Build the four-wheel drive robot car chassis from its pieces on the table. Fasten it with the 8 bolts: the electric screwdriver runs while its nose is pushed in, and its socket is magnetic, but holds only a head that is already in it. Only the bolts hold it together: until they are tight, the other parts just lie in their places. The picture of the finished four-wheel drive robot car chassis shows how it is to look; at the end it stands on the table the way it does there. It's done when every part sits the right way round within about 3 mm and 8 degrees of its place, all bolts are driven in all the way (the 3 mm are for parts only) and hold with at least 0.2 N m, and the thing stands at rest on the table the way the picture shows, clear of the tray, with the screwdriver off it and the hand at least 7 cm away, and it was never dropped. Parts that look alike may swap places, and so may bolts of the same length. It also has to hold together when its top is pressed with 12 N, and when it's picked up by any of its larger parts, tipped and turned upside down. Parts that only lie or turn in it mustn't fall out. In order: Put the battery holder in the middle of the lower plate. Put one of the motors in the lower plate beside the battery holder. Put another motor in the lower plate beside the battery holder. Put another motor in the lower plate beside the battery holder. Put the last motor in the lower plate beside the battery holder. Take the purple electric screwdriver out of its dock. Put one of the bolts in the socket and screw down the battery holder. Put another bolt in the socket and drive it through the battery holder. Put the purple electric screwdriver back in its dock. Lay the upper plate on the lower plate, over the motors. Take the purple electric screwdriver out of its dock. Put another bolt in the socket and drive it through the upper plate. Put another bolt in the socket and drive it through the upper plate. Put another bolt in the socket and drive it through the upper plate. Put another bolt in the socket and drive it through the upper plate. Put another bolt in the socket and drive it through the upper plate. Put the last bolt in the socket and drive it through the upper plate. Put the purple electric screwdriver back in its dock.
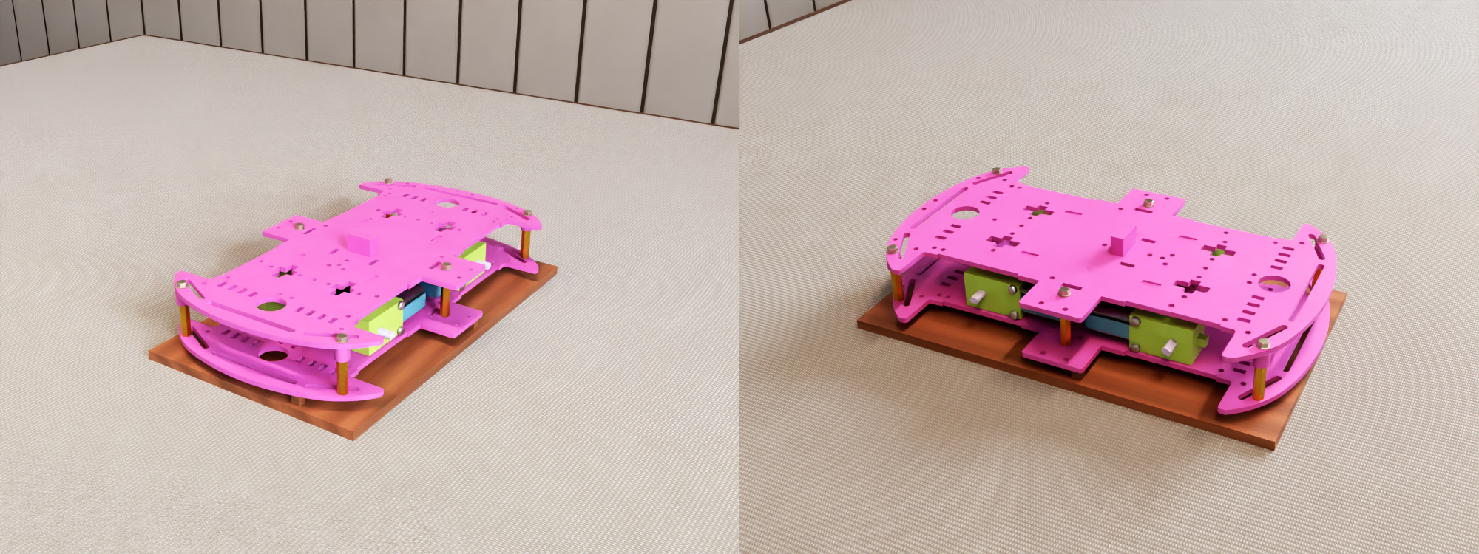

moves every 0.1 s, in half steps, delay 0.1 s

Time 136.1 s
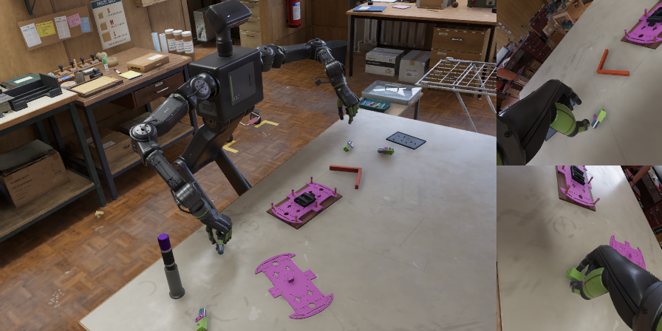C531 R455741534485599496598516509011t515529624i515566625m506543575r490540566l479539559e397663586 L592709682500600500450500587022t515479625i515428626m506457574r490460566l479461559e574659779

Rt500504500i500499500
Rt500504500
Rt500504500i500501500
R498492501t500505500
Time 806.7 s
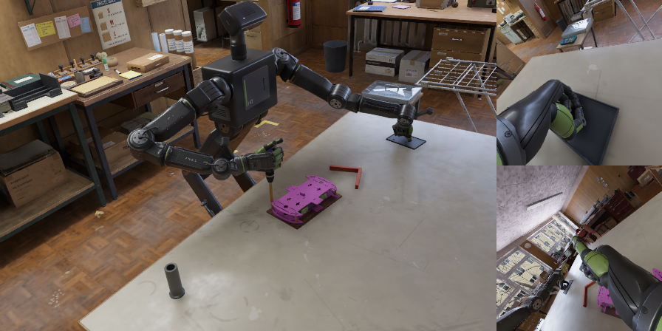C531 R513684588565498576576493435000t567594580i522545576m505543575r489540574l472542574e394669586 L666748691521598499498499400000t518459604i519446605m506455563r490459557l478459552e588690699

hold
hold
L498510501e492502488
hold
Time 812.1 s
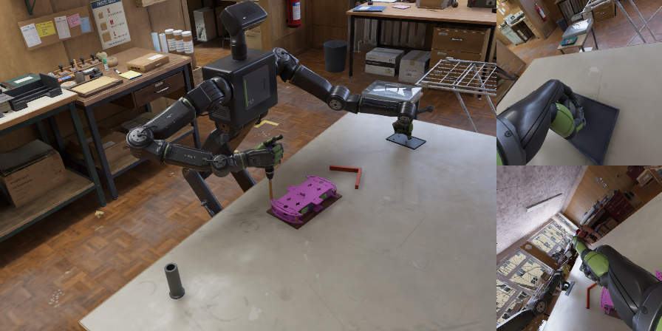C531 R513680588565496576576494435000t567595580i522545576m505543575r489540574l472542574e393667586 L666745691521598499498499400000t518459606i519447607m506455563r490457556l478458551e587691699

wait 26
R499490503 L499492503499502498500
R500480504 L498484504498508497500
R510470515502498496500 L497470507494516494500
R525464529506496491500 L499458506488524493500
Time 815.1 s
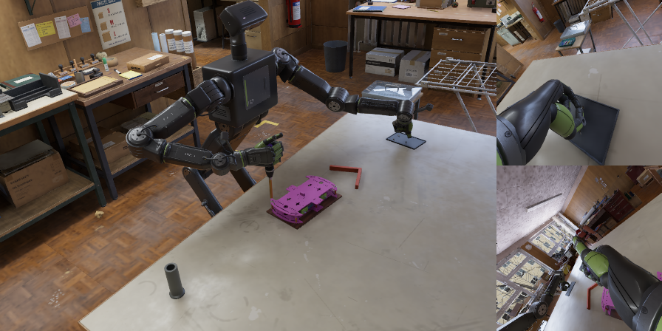C531 R513677588565496576576494435000t567595580i522545576m505543575r489540574l472542574e393667586 L666743691522597497493498400000t518459606i519447607m506455563r490457556l478458551e586694701

R535464537508494490500 L497454507487528491500
R539468535510494489500 L494454502487528491500
R538472533510496489500e535536480 L491456501487528491500
R541472535510496489500 L486458497488530489500
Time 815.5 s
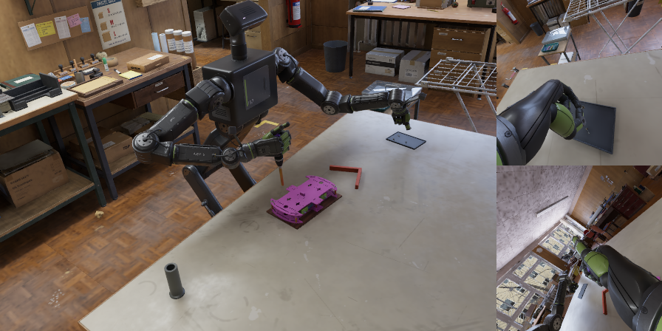C531 R520671594561486578578493438000t567595580i522545576m505543575r489540574l472542574e398671582 L665734691526595485475491403000t518459606i519447607m506455563r490457556l478458551e582702712

R550466544512494485500 L471464492484536486500
R559458552517492482500 L455470486481542486500
R568458559519490481500 L440478477480546484500e449538566
R576460563518490479500 L429484467480548484500
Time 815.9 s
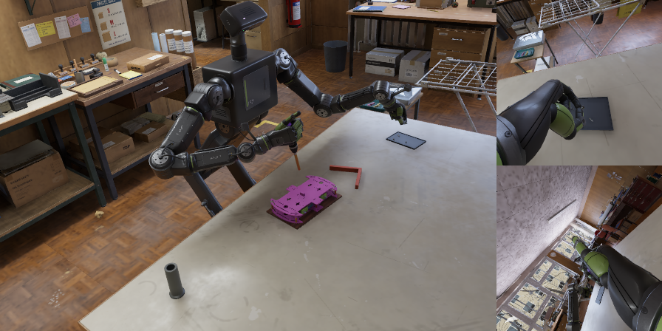C531 R531663603555471579580490441000t567595580i522545576m505543575r489540574l472542574e411686579 L659726688528590466449484415000t518459606i519447607m506455563r490457556l478458551e575710724

R577462562518490479500 L425492467479548485500
R576464560519492481500 L425496467479548485500
R576466560519492481500i501500496 L420496468478550483500
R575470559518490479500 L417496467478550483500
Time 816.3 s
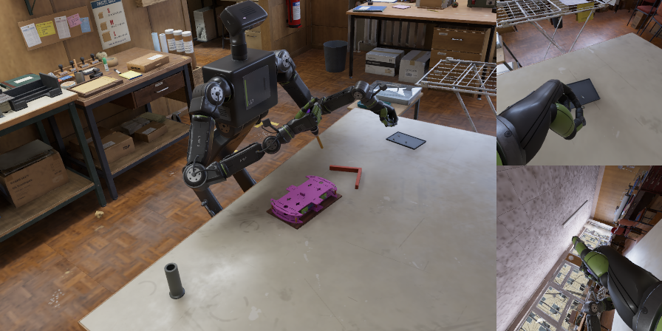C531 R549654618540450576583484446000t567595580i522545576m505543575r489540574l472542574e437706583 L641724679521579442418482446000t518459606i519447607m506455563r490457556l478458551e562717737

R566478551517492482500m500500496 L417496467479548482500e437506564
R554484539513494487500 L422496467479548482500
R536488527509496492500i500500496 L421496465479550485500
R517492515506498494500m501500495 L423494464479548485500
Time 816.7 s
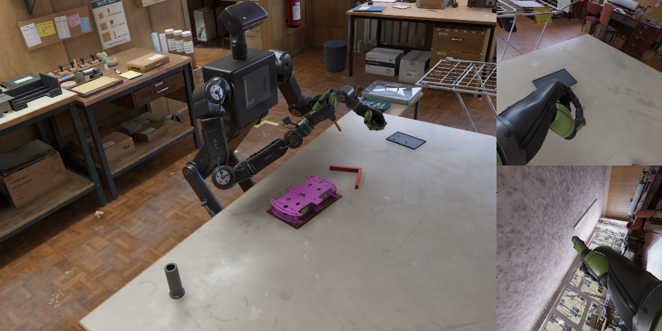C531 R563649628529437572584480449000t567595580i522545576m505542575r489540574l472542574e460716594 L623723671505566425402488483000t518459606i519447607m506455563r490457556l478458551e547719751

R504494507 L424494463478548483500
R498496501 L426492462478550483500
L428494461480550484500
L435496461481546486500
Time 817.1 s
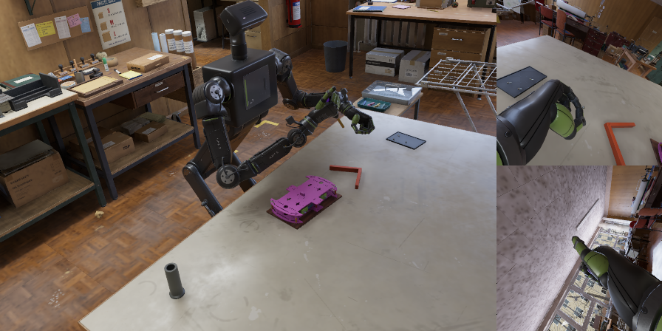C531 R564649629527435571584479450000t567595580i522544576m505542575r489540573l472542574e464717596 L605721663483555418402500521000t518459606i519447607m506455563r490457556l478458551e542715763

L445498469483538487500
L454498477486530490500
L469498484491522494500
L482500490495512496500
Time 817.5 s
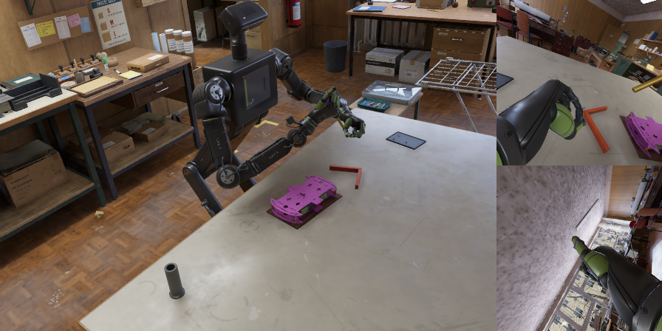C531 R564649629527435571584479449000t567595580i522544576m505542574r489540573l472542574e464717596 L594721657467548419411511544000t518459606i519447607m506455563r490457556l478458551e549706771

L491500494496506498500e511492502
hold
hold
hold
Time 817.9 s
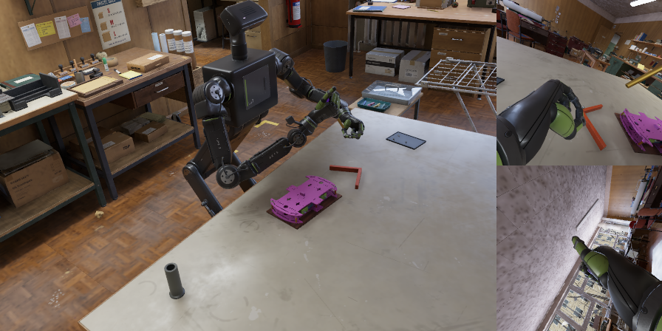C531 R564649629527435571584479449000t567595580i522544576m505542574r489540573l472542574e464717596 L592721656462546420414514549000t518459606i519447607m506455563r490457556l478458551e552704772

hold
R497496499501500497500
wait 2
R496496500500500500500
hold
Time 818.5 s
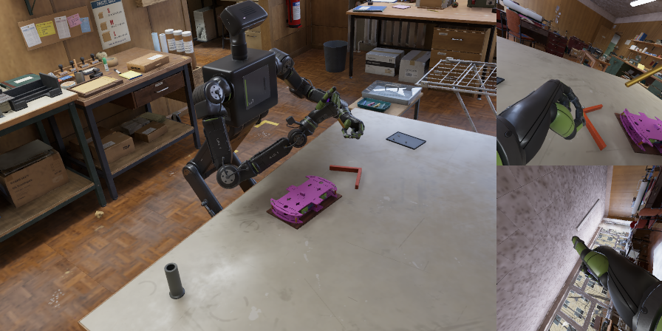C531 R565649629527435571584479449000t567595580i522544576m505542574r489540573l472542574e465717597 L592721656462546420414514549000t518459606i519447607m506455563r490457556l478458551e552704772

hold
R497498499
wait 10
Lt500496497
hold
hold
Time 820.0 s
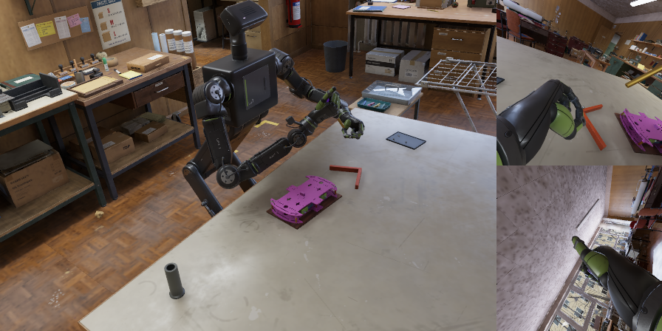C531 R564649629527435571584479449000t567595580i522544576m505542574r489540573l472542574e464717597 L592721656462546420414514549000t518459606i519447607m506455563r490457556l478458551e552704772

Lt500495498
hold
R499502503 L497498499503502501500
R504510507 L497498499504504502500
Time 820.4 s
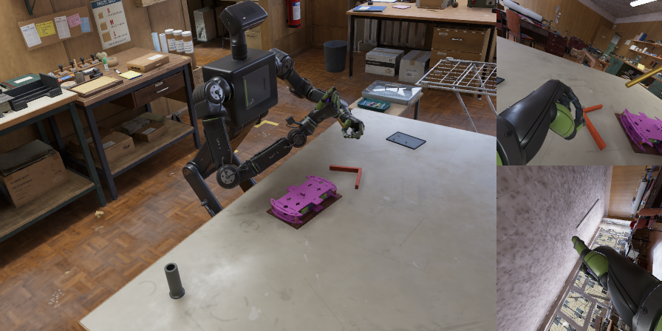C531 R564649629527435571584479449000t567595580i522544576m505542574r489540573l472542574e464717597 L592721656462546420414514549000t518459606i519447607m506455563r490457556l478458551e552704772

R511524517 L499498498505510504500
R516536525 L502498499508516505500
R520542528 L502496499509520504500
R521544529e511516536 L500498500510520505500
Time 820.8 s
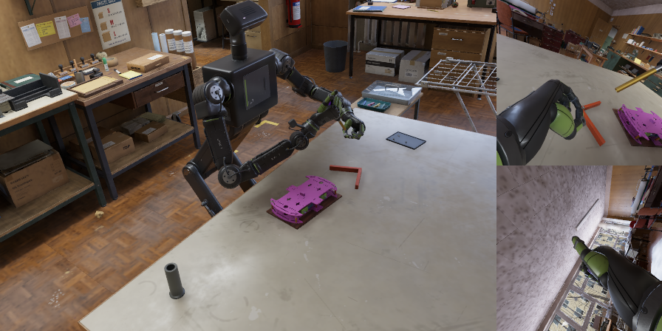C531 R567654632527435571584479449000t567595580i522544576m505542574r489540573l472542574e466719600 L592721656455548425417510555000t518459606i519447607m506455563r490457556l478458551e556702771

R519538526 L500496500508514505500
R515530524 L499496498504510502500
R511518517i500500496
R508512512
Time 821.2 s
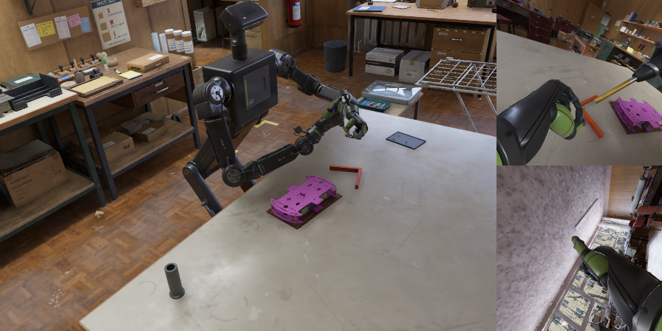C531 R572663638527435571584479449000t567595580i522544576m505542574r489540573l472542574e468721607 L592721656446550432423504564000t518459606i519447607m506455563r490457556l478458551e561700769

R503504508
hold
L498496501t500495497
hold
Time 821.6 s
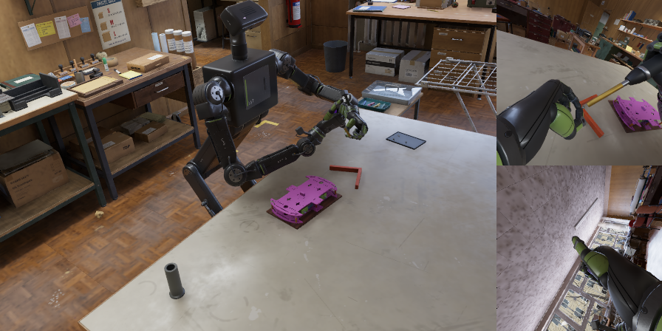C531 R574666640527435571584479449000t567595580i522544576m505542574r489540573l472542574e469722608 L592721656445551433424504565000t518459606i519447607m506455563r490457556l478458551e561700769

hold
hold
hold
hold
hold
hold
hold
Li501505497
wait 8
L496496498503506501500
L497496495506518498500
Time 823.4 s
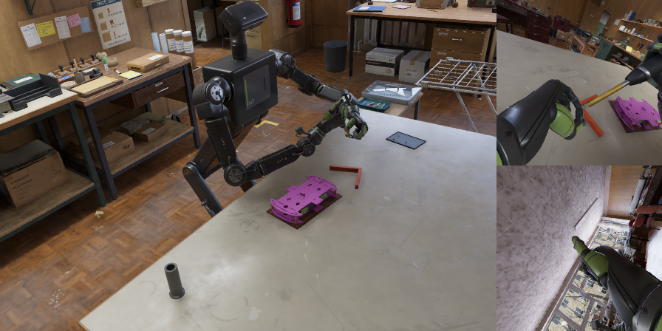C531 R573666640527435571584479449000t567595580i522544576m505542574r489540573l472542574e469722608 L592721656445551434425504566000t518459606i519447607m506455563r490457556l478458551e561700769

L496494493508522497500
L496492493506514498500
L495492496
R496496500 L494492499500500500500
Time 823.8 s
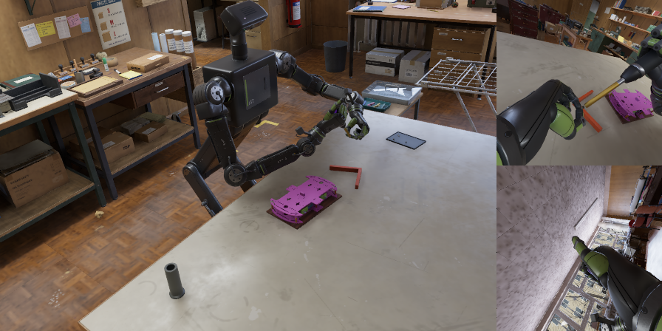C531 R574666640527435571584479449000t567595580i522544576m505542574r489540573l472542574e469722608 L592720655438554443433501574000t518459606i519447607m506455563r490457556l478458551e566699765

L494492499499498498500
L496494498498494497500
L499496498494492494500
L497496499494492494500
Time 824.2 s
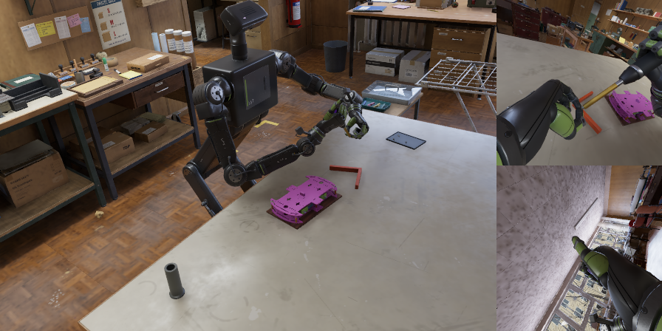C531 R573665640527435571584479449000t567595580i522544576m505542574r489540573l472542574e469722608 L591719655440554441431503572000t518459606i519447607m506455563r490457556l478458551e566699766

L496496500
L496498500501502502500
L497498499506510506500
L496498498508516509500
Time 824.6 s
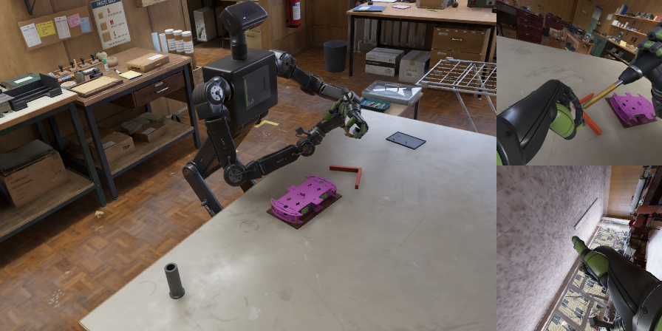C531 R573665640527435571584479449000t567595580i522544575m505542574r489540573l472542574e469722608 L591719655441554440430504572000t518459606i519447607m506455563r490457556l478458551e564699767

L498498497508516509500
L500498496506510506500
Lt500494497
L497498499498496497500
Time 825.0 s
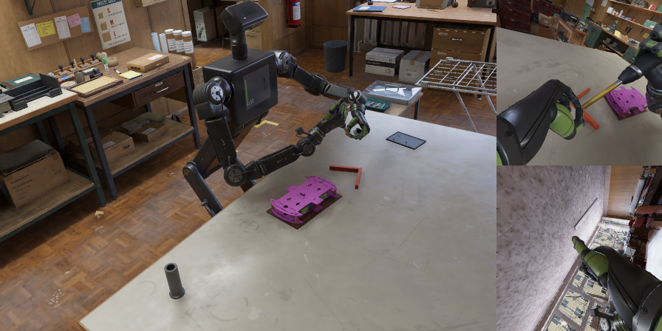C531 R574666640527435571584479449000t567595580i522544576m505542574r489540573l472542574e469722608 L591719654433553448437497578000t518459606i519447607m506455563r490457556l478458551e569699763

L498498501494490494500
L497496502494490494500
L494494502497494495500
hold
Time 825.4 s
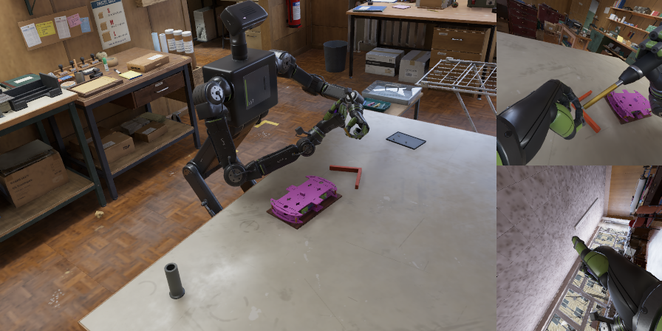C531 R573665640527435571584479449000t567595580i522544575m505542574r489540573l472542574e469722608 L591719654438554443433502574000t517459606i519447607m506455563r490457556l478458551e567699765

L497498499
L499502503
L500504504
L503506505
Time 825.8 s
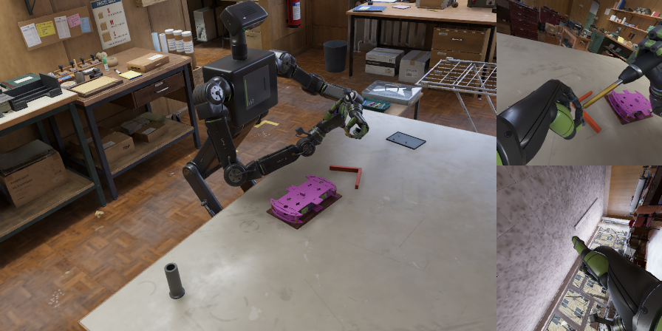C531 R574666640527435571584479449000t567595580i522544575m505542574r489540573l472542574e469722608 L591719655439554442433502574000t517459606i519447607m506455563r490457556l478458551e566699766

L503506505t501494496
hold
hold
hold
hold
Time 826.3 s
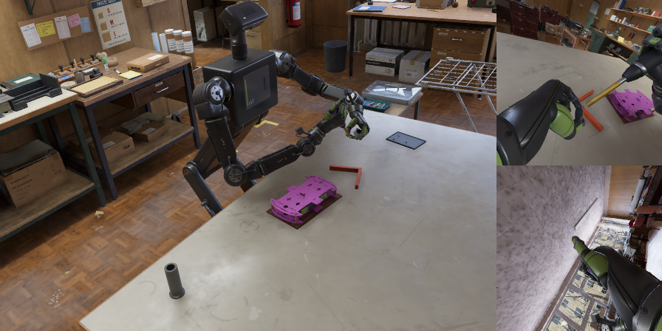C531 R573665640527435571584479449000t567595580i522544575m505542574r489540573l472542574e469722608 L592721656439554442433502574000t517459606i519447607m506455563r490457556l478458551e566699766

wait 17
L496496500499496498500
L492492498496490493500i501505498
L491488496493488493500
L491490496495492496500
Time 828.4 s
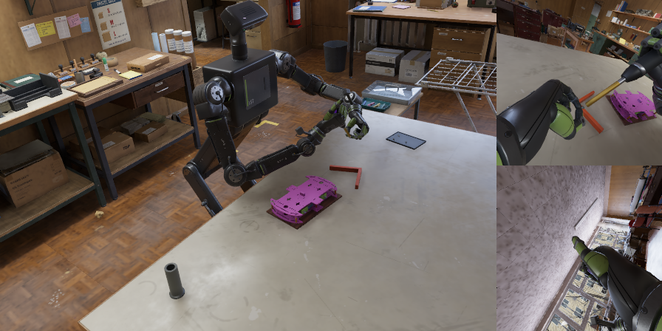C531 R574666640527435571584479449000t567595580i522544575m505542574r489540573l472542574e469722608 L592720655442554440430505571000t517459606i519447607m506455563r490457556l478458551e564699767

L493492497498496497500i501505497
L496494498498494497500
L496494500497492495500
L496494500496492493500t502494496
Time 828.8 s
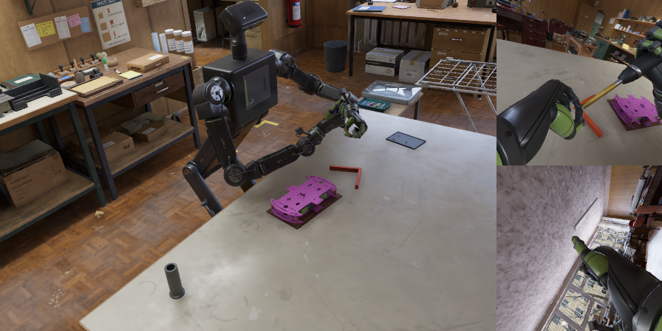C531 R573665640527435571584479449000t567595580i522544575m505542574r489540573l472542574e469722608 L591719655447554435427509567000t518459606i519447608m506455563r490457556l478458551e563699769

L494496499497494495500
L496498498501502502500
L500498496504510507500
L502498496506516510500
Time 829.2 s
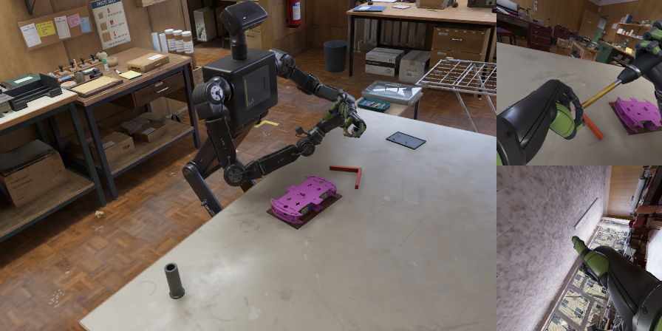C531 R573665640527435571584479449000t567595580i522544575m505542574r489540573l472542574e469722608 L591719655451554432424512564000t518459606i519447607m506455563r490457556l478458551e561699770

L502496499508516509500
L500496500506510506500
L498496501
L495496503499496498500t500494496
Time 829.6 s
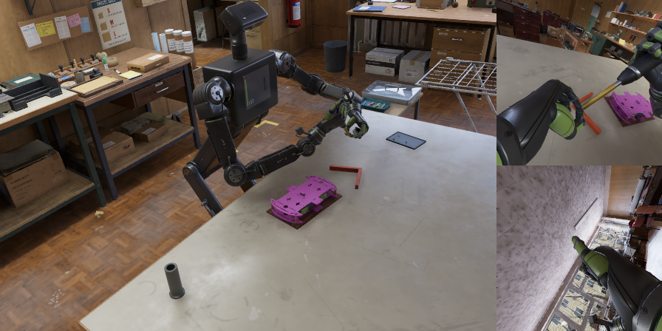C531 R574666640527435571584479449000t567595580i522544575m505542574r489540573l472542574e469722608 L591719654440554441431503573000t519459606i519447607m506455563r490457556l478458551e566699766

L495498503497492495500
L496498500496492493500e490496514
L494498499496494493500
L497498499498496497500
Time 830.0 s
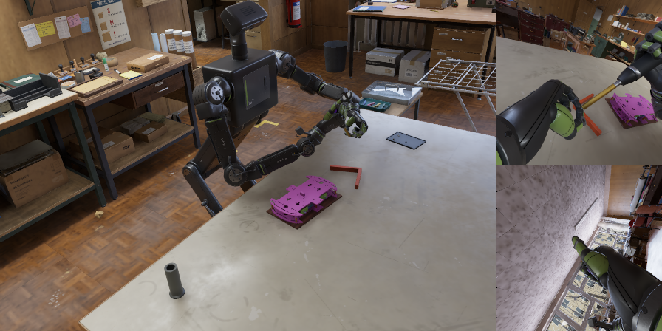C531 R573666640527435571584479449000t567595580i522544575m505542574r489540573l472542574e469722609 L591718655443554438429506570000t519459606i519447607m506455563r490457556l478458551e564698768

hold
L499502503
L500506504
L502506506
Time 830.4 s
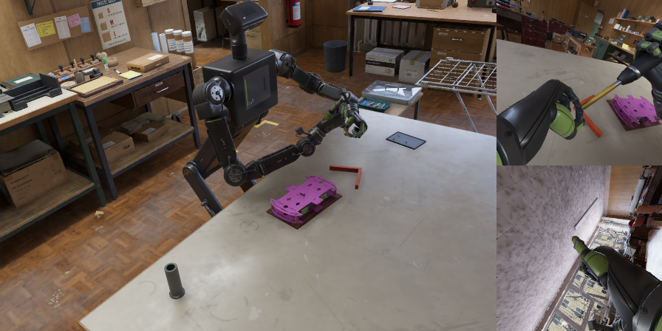C531 R574666640527435571584479449000t567595580i522544575m505542574r489540573l472542574e469722608 L591719655446554436427508568000t519459606i519447607m506455563r490457556l478458551e564698769

L499504506
L498502504t500494496
Lt499496498i500503499
L497498499t500496498m500500501
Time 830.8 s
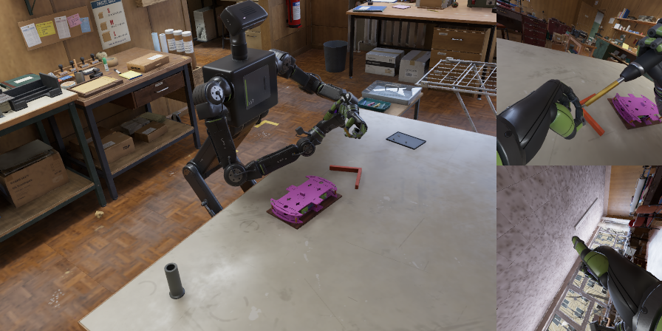C531 R573665640527435571584479449000t567595580i522544575m505542574r489540573l472542574e469722608 L591720656446554436427508568000t518458606i519448607m506455563r490457556l478458551e563698769

Lt500495497i501504498
hold
Lm500499500
Lm500500499
Lm500500499
hold
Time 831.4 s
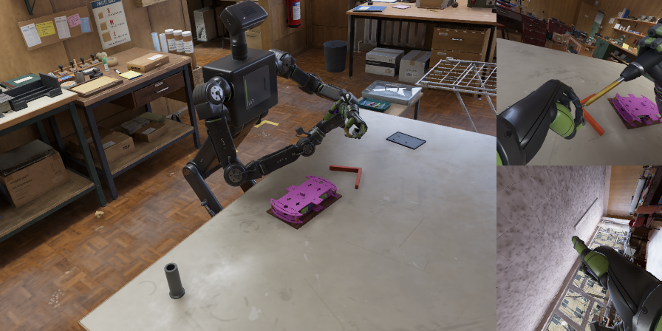C531 R573665640527435571584479449000t567595580i522544575m505542574r489540573l472542574e469722608 L591720656446554436427508568000t518458606i520448607m506455563r490457556l478458551e563698769

hold
hold
hold
hold
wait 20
